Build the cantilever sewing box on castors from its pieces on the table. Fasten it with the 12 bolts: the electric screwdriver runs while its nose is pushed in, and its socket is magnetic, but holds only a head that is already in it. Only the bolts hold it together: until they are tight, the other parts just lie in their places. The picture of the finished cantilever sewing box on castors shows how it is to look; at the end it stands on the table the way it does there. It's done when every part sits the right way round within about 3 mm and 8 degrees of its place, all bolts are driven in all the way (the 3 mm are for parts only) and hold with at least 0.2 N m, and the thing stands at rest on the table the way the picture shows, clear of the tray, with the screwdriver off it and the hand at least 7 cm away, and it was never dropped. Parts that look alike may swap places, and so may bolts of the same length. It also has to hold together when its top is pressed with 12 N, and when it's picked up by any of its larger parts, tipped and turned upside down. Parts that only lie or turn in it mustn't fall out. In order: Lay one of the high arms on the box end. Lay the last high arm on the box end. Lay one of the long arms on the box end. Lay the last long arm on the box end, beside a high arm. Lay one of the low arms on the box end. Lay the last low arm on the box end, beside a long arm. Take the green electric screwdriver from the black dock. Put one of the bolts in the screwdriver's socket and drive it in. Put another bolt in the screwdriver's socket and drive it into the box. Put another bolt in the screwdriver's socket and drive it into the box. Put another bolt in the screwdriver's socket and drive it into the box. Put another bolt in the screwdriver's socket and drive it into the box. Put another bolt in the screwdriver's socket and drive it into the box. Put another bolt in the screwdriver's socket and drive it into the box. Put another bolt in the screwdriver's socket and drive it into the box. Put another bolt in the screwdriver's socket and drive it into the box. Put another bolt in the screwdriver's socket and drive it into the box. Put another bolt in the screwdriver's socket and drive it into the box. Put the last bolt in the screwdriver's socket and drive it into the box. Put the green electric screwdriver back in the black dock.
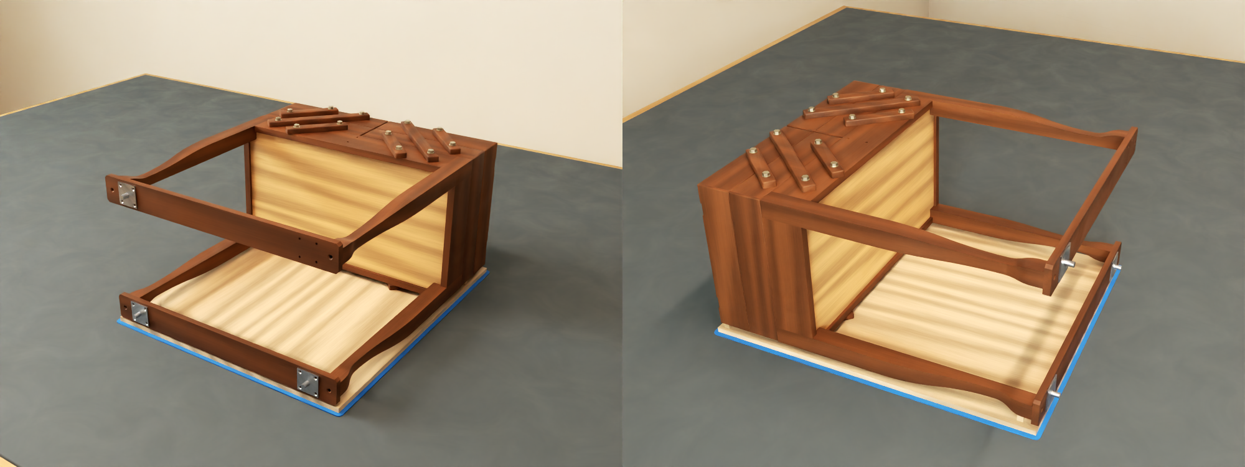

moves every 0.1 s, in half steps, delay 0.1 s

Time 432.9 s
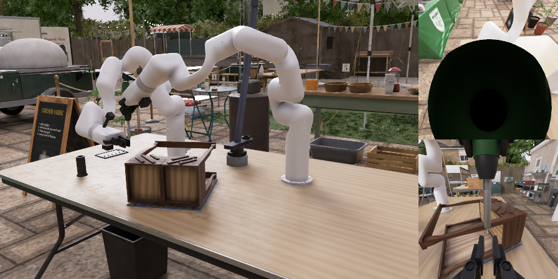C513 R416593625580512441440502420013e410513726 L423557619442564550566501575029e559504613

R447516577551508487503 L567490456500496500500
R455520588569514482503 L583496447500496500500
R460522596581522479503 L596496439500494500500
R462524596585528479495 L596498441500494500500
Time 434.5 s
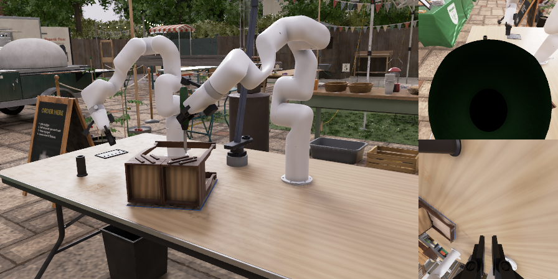C513 R383610702541585468488540591012e444497723 L481562583436564542556501583029e593496629

R462522596550576505500
R462522594546576509500
R465522584537570510500
R470526570531560512500
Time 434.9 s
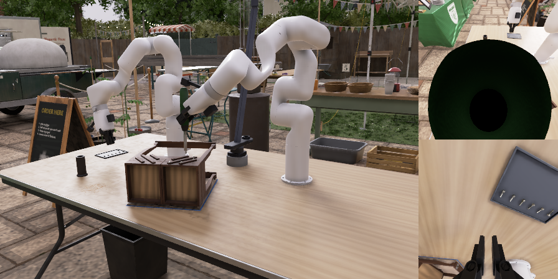C513 R375614722523595481539509592012e447496724 L481562583436564542556501583029e593496629

R481544545520542507500
R491554523512524505500
R495550512
R496532502
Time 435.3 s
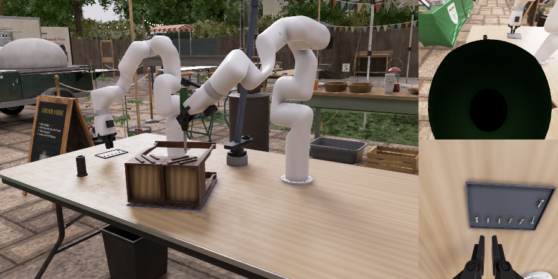C513 R372622730516598488562500579012e444497726 L481562583436564542556501583029e593496629

R500516498
R502506498500500502500
hold
hold
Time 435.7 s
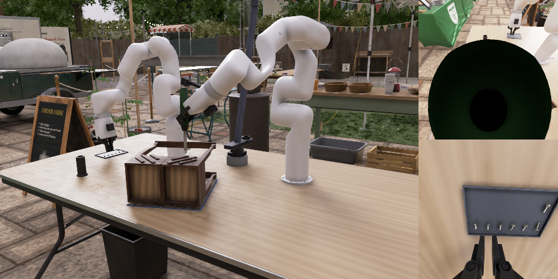C513 R371626731514598488562500578012e441497727 L481562583436564542556501583029e593496629

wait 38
L500500500
L500504500
L500508502
L500510502
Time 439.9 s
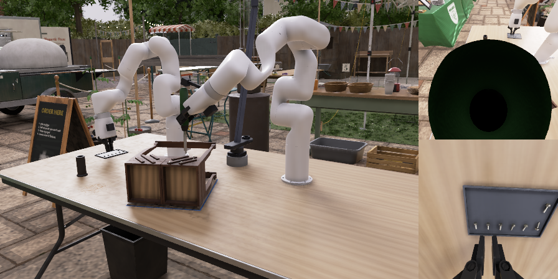C513 R371626730514598488562500578012e441497727 L481562583436564542556501583029e593496629

L500508500
L500508500
L500510500
L500510500
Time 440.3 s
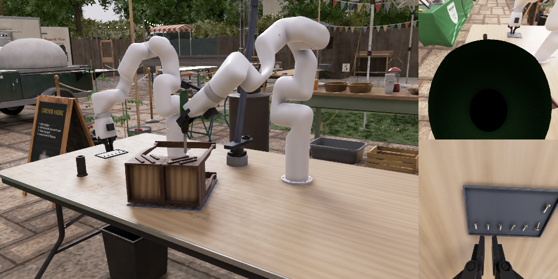C513 R371626730514598488562500578012e441497727 L481564583436564542556501583029e592496629

L500510500
L500508500
L500510500
L502512502
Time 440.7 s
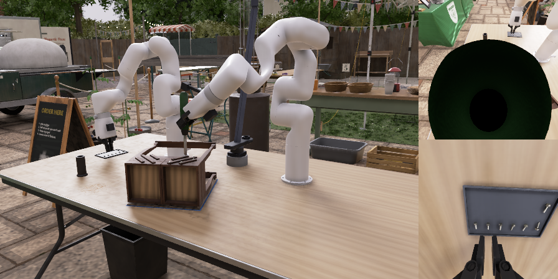C513 R371626730514598488562500578012e441497727 L481566583436564542556501583029e592496628

hold
hold
hold
hold
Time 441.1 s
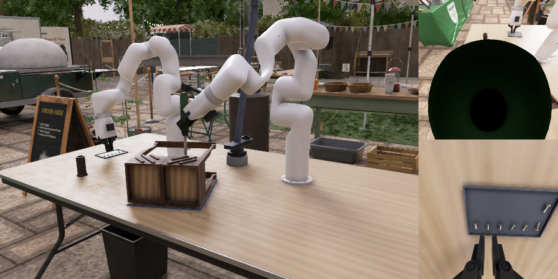C513 R371626730514598488562500578012e441497727 L481566583436564542556501583029e592496628

L500510502
hold
hold
hold
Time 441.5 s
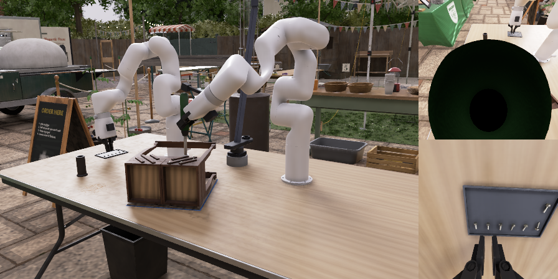C513 R371626730514598488562500578012e441497727 L481566583436564542556501583029e592496628

hold
hold
hold
hold
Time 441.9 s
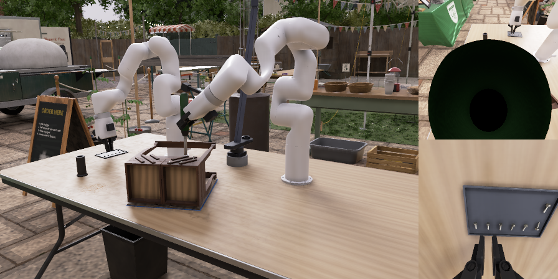C513 R371626730514598488562500578012e441497727 L481566583436564542556501583029e592496628

hold
L500510502
hold
hold
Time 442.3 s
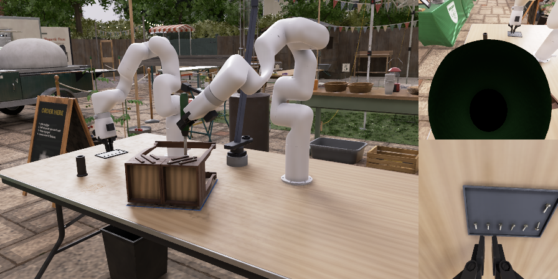C513 R371626730514598488562500578012e441497727 L481567583436564542556501583029e592496628

hold
hold
hold
L500510502
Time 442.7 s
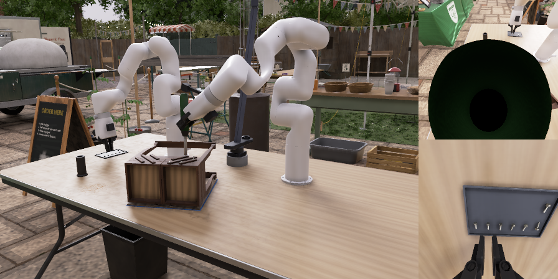C513 R371626730514598488562500578012e441497727 L481567583436564542556501583029e592496628

R500506498
R500516498
R502524498500498498500
R502524500
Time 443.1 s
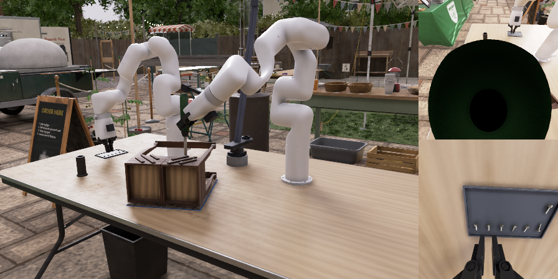C513 R371627730514598488562500578012e440498728 L481567583436564542556501583029e591496628

R500520500e487504515
R502514500 L500510502
hold
R498500500
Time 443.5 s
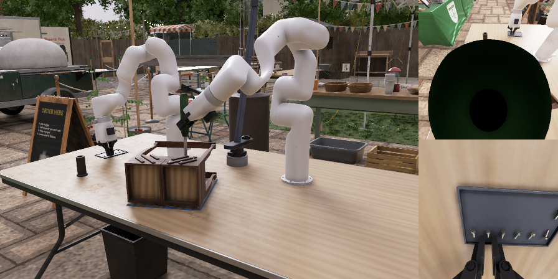C513 R372631730515598489562500579012e437499730 L481567583436564542556501583029e591496628

hold
R500500500500500500496
R500500500
hold
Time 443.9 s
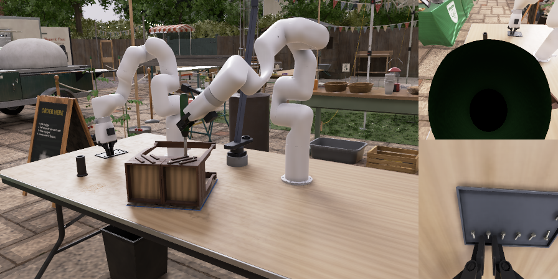C513 R372631730515598489562500579012e437499730 L481567583436564542556501583029e591496628

R500500500500500500504
L500510502
hold
R498500502
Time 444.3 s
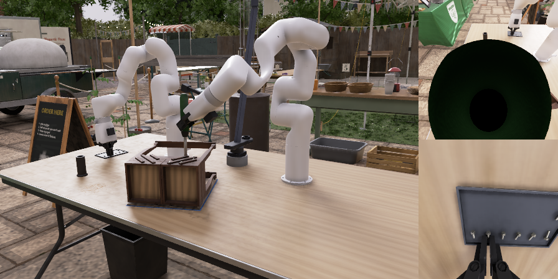C513 R372631730515598489562500579005e437499730 L481567583436564542556501583029e591496628

R494500504
R490500507502500502500
R490502507504500506500
R494504506509500513500
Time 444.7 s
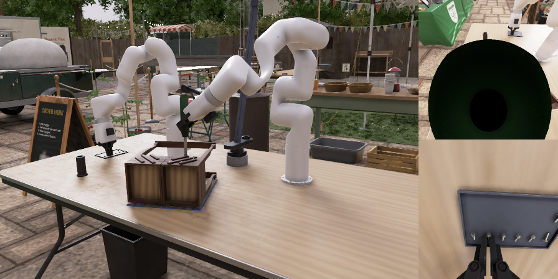C513 R370631731514598489562500579005e436499731 L481567583436564542556501583029e591496628

R498504504515500519500 L500510502
R498504502515500519500
R498504502509500513500
hold
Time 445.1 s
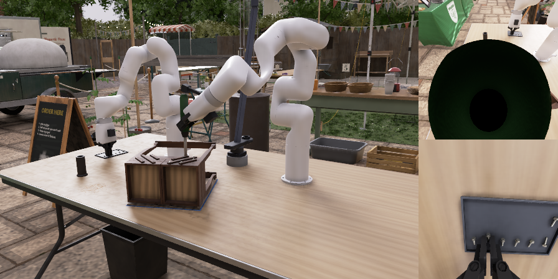C513 R369632732503600497562500579005e439498729 L481568583436564542556501583029e591496628

R498504502
R498502502500500500495
R496498504
R496502504
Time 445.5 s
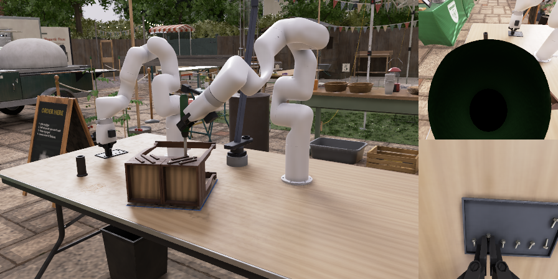C513 R369633732501600499562500579004e439498728 L481568583436564542555501583029e591496628

hold
hold
hold
hold
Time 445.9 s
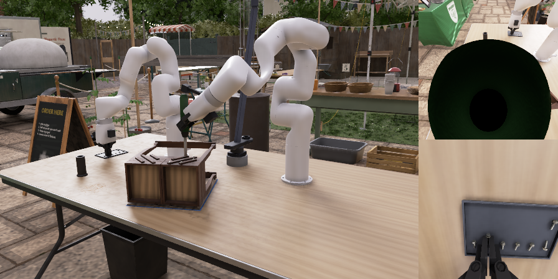C513 R368633732501600499562500579002e439498729 L481568583436564542556501583029e591496628

hold
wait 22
R500498500 L502504502
R500488500 L502494502
R500472496498498498500 L500482502
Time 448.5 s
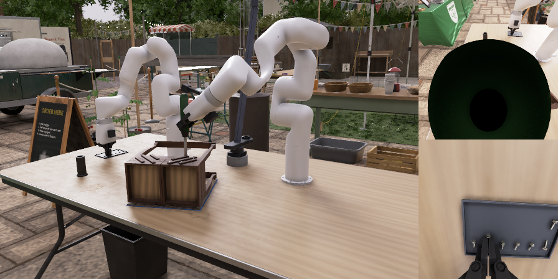C513 R369632732501600499562500579002e439498729 L481567583436564542556501583029e591496628

R501454488496490496500 L498466504
R510452475494478494500 L485450509
R519462455487460489500 L467460518500502500500
R528472434479444483500 L444474537500506500500
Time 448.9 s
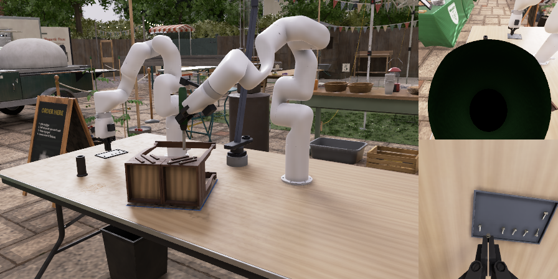C513 R370624729505600496553501585002e445497725 L479560584436564542555501583029e593496630

R533474418473432480500 L425480550500506500500
R537474408467424482500 L413482555500506502500
R540474404459422484500 L408486559
R540474404455422485500 L406484559500504502500
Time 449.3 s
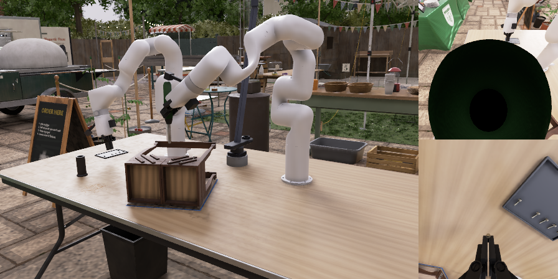C513 R377619712522596483507516598002e448496722 L463557594438564545559501580029e587496626

R539474408451426487500 L407480557500506502500
R539474408448428491500 L409482555500506500500
R540474404442430495500 L406484559500506500500
R540474404440434496500 L408482559500504502500
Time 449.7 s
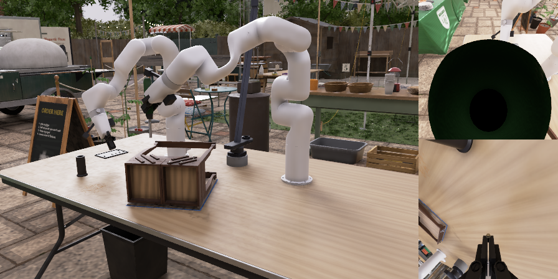C513 R385613694541585469460548578002e445497722 L444554606440564548563500578029e577497620

R540476406436436498500 L411486555500504502500
R540474406434440502500 L421486547500504502500
R542474404430444504500e455514511 L436496538500504502500
R537474408428450506500 L459506522
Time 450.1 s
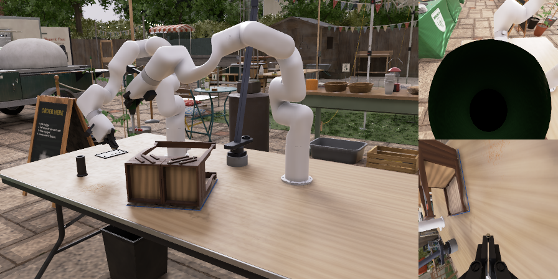C513 R393608674558569456435572526002e438498723 L427551617442564550566500575029e564501614

R537474408425452508500 L479518509
R538474406423456512500 L494518504
R540474404421462513500 L502512502
R538474406419468513500
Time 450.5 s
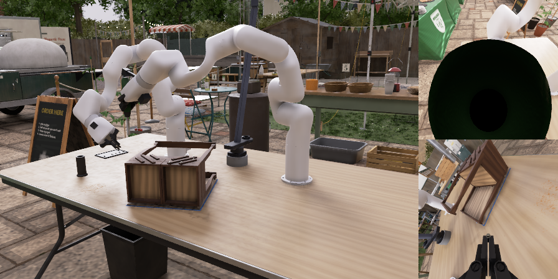C513 R401603655571547447431564465002e428502725 L422555619442564550566501575029e559503613

R540474404415470515500e433538516
R539474408419476515500
R535474416425484514500
R538476424439490512500
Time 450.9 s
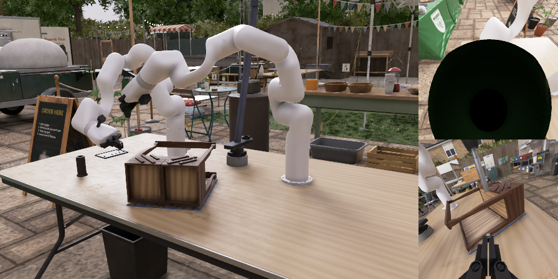C513 R408599637578526443437530428002e416509727 L423555619441564550566501575029e560503613

R546480437459494508500
R547484451480498505500
R538492470
R523496483498502502500
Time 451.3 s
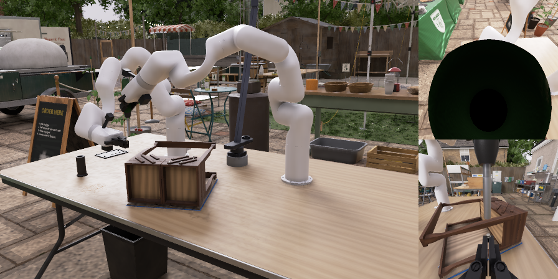C513 R418594623580512441441501419002e410513726 L423555619442564550566501575029e560503613

R510498493
hold
hold
hold
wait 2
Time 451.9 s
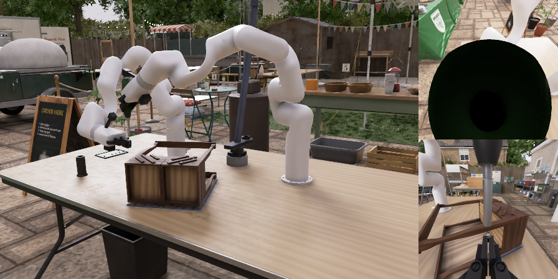C513 R420593621580512441440500420002e411512725 L423555619441564550566501575029e560503613

R500500500
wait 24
L500502498
L500510498
L500518498
L500520500
L500516500
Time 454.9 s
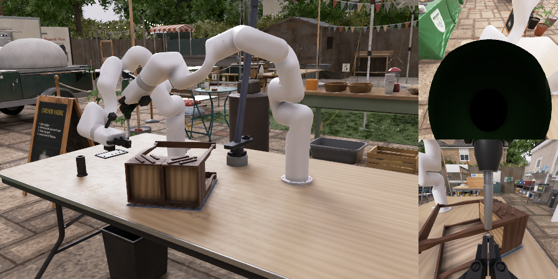C513 R420593621580512441440500420002e411512725 L423557619442564550566501575029e559504613

L500512498
L500508498
R500498500
hold
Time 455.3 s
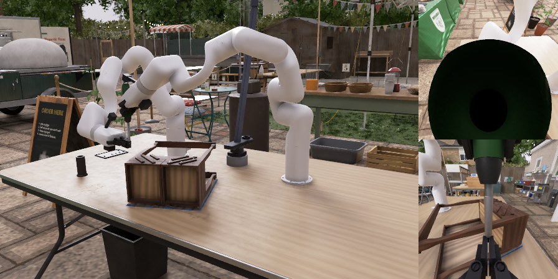C513 R420594621580512441440500420002e411512725 L423560619441563550566501575029e559504612

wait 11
L500504500
L500508500
L500510500
L500514502
L500514502
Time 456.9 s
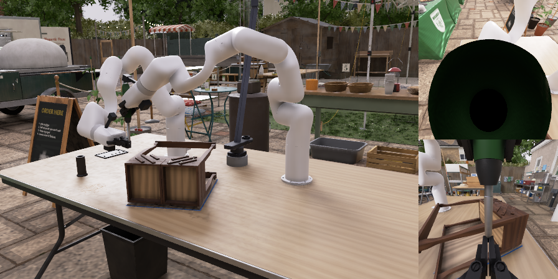C513 R420594621580513441440500420002e411512725 L423560619441563551566501575029e559504612

hold
L498508502
L498500500
L498494500
